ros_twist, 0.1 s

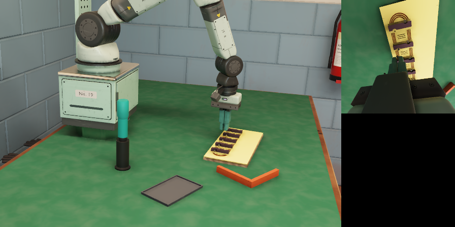R 447 28 63, 0 6 -100, 99 -14 0, 6. Camera 577 -1385 552, -21 93 -31, 97 24 4

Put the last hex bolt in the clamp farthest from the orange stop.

twist: {linear: {x: 0.035, y: 0.140, z: -0.032}, angular: {x: 0.19, y: -0.02, z: 0.03}}
gripper: {position: 0.007}
